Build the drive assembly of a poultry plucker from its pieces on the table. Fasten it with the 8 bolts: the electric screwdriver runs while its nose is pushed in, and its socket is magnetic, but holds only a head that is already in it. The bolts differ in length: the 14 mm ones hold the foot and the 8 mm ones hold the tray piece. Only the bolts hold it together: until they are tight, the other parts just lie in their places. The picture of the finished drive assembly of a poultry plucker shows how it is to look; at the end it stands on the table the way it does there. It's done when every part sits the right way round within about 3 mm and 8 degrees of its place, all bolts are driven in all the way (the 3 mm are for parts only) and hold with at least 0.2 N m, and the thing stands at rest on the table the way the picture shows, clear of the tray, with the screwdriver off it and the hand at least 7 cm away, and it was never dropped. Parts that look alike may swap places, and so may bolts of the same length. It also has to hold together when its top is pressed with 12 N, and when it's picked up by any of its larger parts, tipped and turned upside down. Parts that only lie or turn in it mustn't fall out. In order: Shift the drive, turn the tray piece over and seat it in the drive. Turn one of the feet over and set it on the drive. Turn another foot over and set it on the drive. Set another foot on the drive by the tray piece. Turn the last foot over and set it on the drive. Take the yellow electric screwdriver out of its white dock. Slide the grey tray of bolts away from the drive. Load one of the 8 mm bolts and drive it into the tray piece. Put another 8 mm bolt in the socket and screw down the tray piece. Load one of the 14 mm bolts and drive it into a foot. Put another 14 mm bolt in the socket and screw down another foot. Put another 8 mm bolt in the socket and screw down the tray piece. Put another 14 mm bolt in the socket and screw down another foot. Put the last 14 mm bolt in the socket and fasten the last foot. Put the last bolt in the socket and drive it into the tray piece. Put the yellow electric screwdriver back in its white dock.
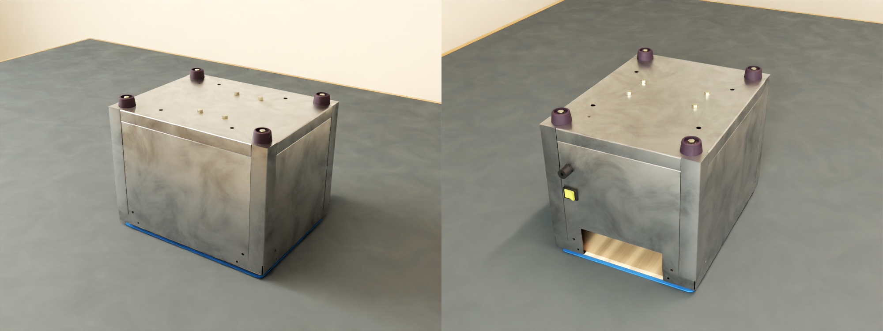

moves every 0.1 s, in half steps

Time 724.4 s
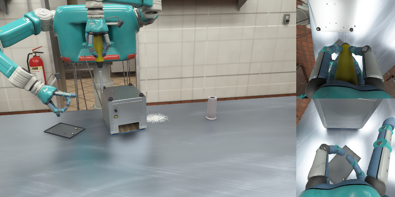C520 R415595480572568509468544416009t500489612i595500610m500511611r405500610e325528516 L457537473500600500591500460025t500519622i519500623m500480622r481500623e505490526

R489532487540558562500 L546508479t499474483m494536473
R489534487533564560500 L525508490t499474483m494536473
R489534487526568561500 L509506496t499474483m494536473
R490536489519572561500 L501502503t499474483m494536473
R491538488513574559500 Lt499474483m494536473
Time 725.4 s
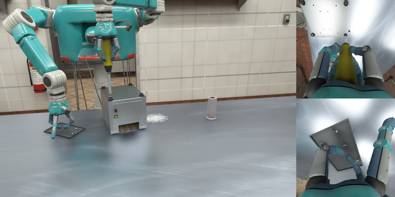C520 R409615474500600500400500503009t500489612i595500610m500511611r405500610e369510504 L464540469500600500591500460025t500519622i519500623m500480622r481500623e508492526

R498504503 Lt499474483m494536473
Lt499474483m494536473
Lt499474483m494536473
Lt499474483m494536473
Lt499474483m494536473
Lt499474483m494536473
Lt499474483m494536473
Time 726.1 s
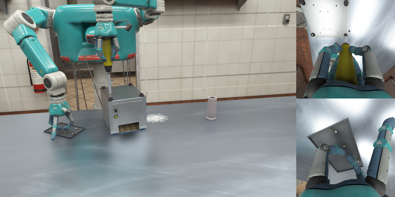C520 R409617474500600500400500504009t500489612i595500610m500511611r405500610e369510504 L464540469500600500591500460025t500519622i519500623m500480622r481500623e508492526

Lt499474483m494536473
Lt499474483m494536473
Lt499474483m494536473
Lt499474483m494536473
Lt499474483m494536473
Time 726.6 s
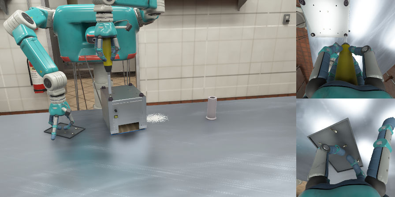C520 R409617474500600500400500504009t500489612i595500610m500511611r405500610e369510504 L464540469500600500591500460025t500519622i519500623m500480622r481500623e508492526

Lt499474483m494536473
Lt499474483m494536473
Lt499474483m494536473
Lt499474483m494536473
Lt499474483m494536473
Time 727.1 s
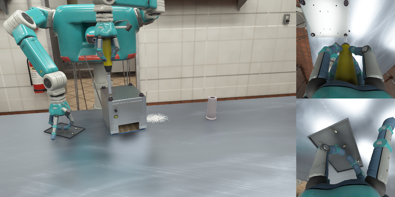C520 R409617474500600500400500504009t500489612i595500610m500511611r405500610e369510504 L464540469500600500591500460025t500519622i519500623m500480622r481500623e508492526

Lt499474483m494536473
Lt499474483m494536473
Lt499474483m494536473
Lt499474483m494536473
Lt499474483m494536473
